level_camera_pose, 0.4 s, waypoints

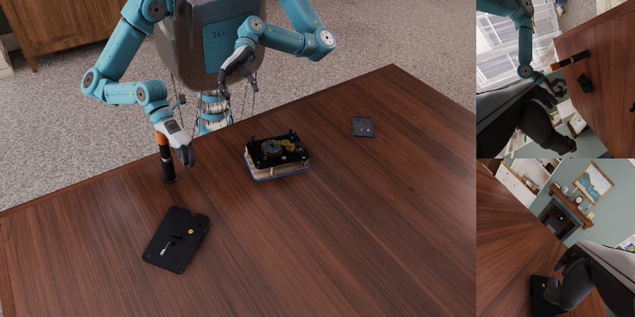R -141 770 726, 14 97 -21, 52 -25 -81, 6, tips 18 31 106, 18 62 108, 6 43 74. L 12 662 925, 35 42 -84, 93 -2 38, 76, tips 15 -1 124, 21 -92 126, 4 -92 125. Base. Camera 1698, 0 72 70, 100 0 0
R465692431514597479552475419006t500500500i500500500m500500500 L503666481535542416593498538076t500500500i500500500m500500500 B500500500

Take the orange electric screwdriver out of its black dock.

R465692431514597479552475419007m501500500 L493660479522521405597483519076
